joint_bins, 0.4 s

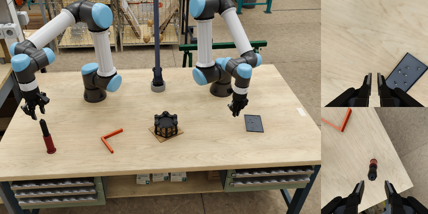R joints -35 3 99 102 90 -95, 554 -602 264, 0 1 -100, 86 -50 -1, 46. L joints -23 -11 140 128 89 1, 412 420 95, 0 -1 -100, -40 92 -1, 13. Camera 1720 -78 1168, -79 4 -61, 6 100 -1

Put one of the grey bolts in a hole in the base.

128 128 128 128 128 128 137 89 144 124 141 128 192 39
